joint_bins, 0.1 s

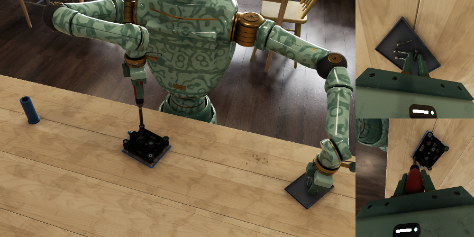R joints 119 27 -92 116 -109 107 -66, 417 -71 224, 0 0 -100, 86 50 0, 34. L joints 98 73 -109 72 -106 79 65, 478 573 15, 0 0 -100, 100 0 0, 12. Torso joints 234. Base. Camera 1168 294 917, -68 -20 -71, -30 95 2

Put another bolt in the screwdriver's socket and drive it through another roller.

128 128 128 128 128 128 128 0 128 128 128 128 128 128 128 0 128 128 128 128
